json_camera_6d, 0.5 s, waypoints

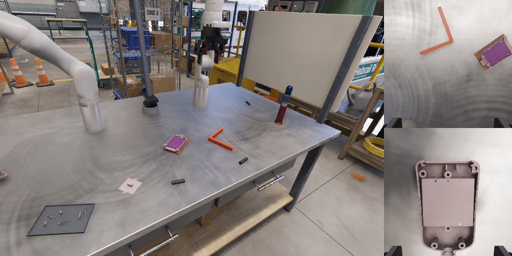R -733 148 615, -6 85 52, 88 29 -38, 85. L 74 -294 858, -5 85 52, -85 23 -47, 85. Camera 554, 6 -86 -52
{"right": {"position": [-0.733, 0.148, 0.615], "rotation": [0.472, -0.434, 0.768, 0.880, 0.287, -0.379], "gripper": 0.085}, "left": {"position": [0.074, -0.294, 0.858], "rotation": [0.526, 0.464, -0.712, -0.849, 0.233, -0.475], "gripper": 0.085}}

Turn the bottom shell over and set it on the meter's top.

{"right": {"position": [-0.735, 0.174, 0.633], "rotation": [0.472, -0.434, 0.768, 0.880, 0.287, -0.379], "gripper": 0.085}, "left": {"position": [0.074, -0.294, 0.858], "rotation": [0.526, 0.464, -0.712, -0.849, 0.233, -0.475], "gripper": 0.085}}
